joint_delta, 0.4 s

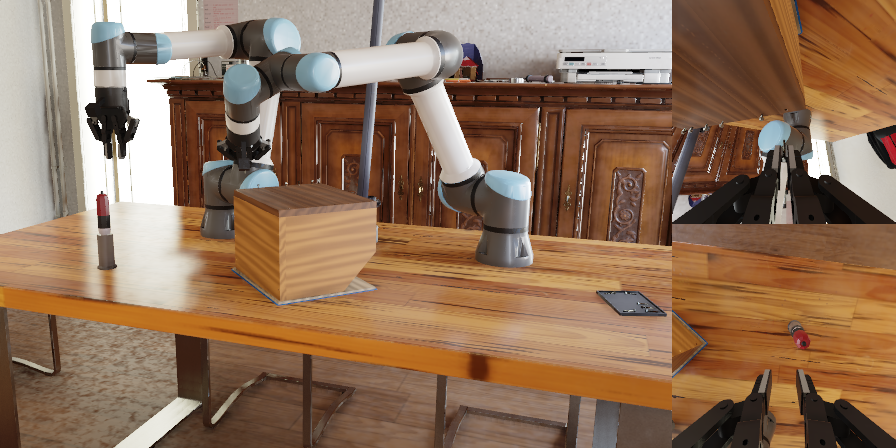R joints -27 -12 108 96 90 -33, 480 -482 302, 0 0 -100, 11 -99 0, 27. L joints 35 31 65 69 50 52, 399 -169 277, -65 -33 -69, 46 -89 0, 6. Camera 1868 602 491, -92 -33 -22, -34 94 0

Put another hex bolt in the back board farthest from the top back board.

L498504538546497500499
